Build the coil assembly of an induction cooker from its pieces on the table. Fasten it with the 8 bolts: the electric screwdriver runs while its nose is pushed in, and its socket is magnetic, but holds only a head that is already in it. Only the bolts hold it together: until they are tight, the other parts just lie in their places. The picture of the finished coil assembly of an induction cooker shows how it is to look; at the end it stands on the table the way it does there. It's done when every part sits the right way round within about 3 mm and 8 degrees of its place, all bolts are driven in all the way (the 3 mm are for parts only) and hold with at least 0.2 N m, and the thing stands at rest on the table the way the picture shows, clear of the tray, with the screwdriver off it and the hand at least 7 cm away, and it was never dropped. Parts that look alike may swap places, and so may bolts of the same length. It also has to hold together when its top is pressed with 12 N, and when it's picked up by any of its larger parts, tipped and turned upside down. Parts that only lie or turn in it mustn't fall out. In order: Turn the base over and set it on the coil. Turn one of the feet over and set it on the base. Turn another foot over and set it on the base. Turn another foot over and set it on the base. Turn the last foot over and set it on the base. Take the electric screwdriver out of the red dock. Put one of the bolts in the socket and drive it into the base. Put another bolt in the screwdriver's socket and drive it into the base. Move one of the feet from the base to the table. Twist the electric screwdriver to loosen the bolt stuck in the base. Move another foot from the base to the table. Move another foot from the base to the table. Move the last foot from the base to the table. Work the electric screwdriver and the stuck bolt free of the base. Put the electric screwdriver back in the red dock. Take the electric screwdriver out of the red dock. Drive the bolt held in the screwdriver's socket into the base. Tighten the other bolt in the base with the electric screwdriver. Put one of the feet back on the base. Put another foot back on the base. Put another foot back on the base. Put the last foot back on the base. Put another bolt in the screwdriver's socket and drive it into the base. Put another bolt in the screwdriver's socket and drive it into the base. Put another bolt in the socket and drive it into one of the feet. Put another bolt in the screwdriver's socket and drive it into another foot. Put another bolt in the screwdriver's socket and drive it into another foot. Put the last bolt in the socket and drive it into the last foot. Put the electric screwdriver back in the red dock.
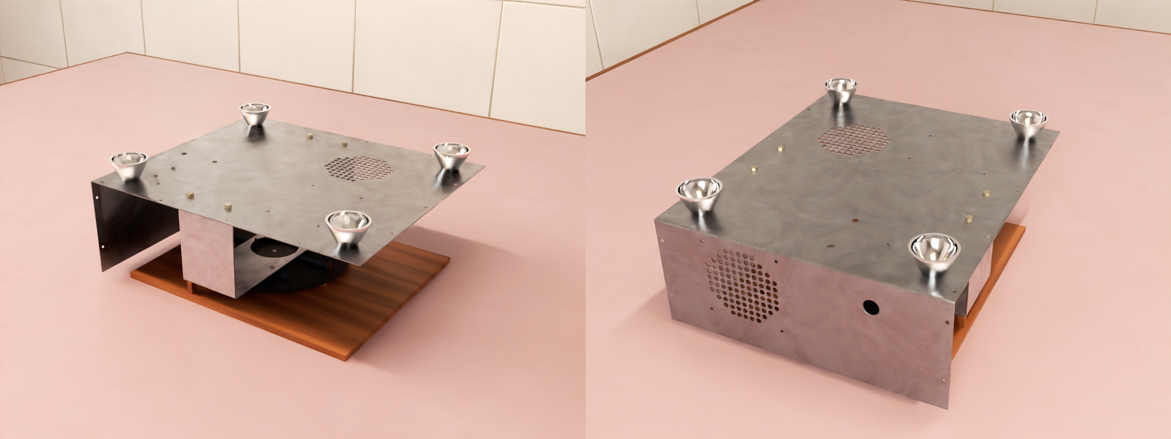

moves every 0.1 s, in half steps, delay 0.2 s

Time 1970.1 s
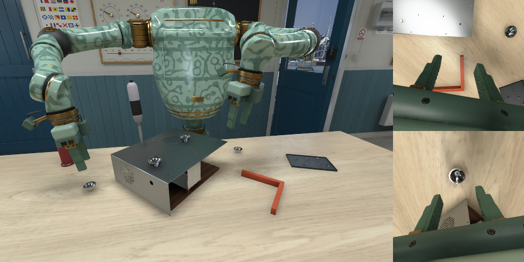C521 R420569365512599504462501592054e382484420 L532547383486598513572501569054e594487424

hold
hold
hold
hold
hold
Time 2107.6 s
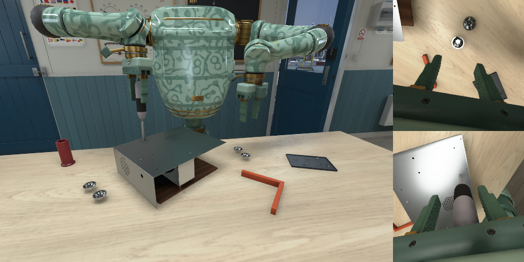C521 R454531398496600494430502571062e385469415 L548551411498600503580500559054e614482439

hold
hold
hold
hold
hold
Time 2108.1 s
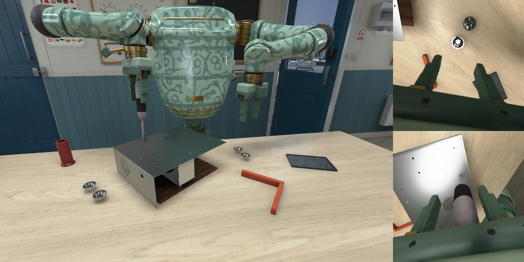C521 R454531398496600494430502571062e385469415 L548551411498600503580500559054e614482439

hold
hold
hold
hold
hold
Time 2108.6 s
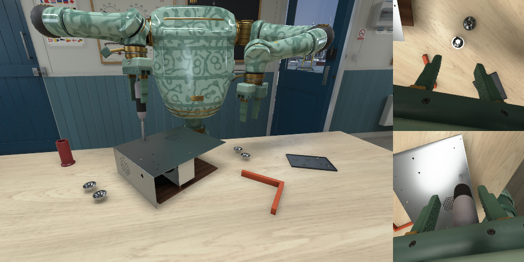C521 R454531398496600494430502571062e385469415 L548551411498600503580500559054e614482439

hold
hold
hold
hold
hold
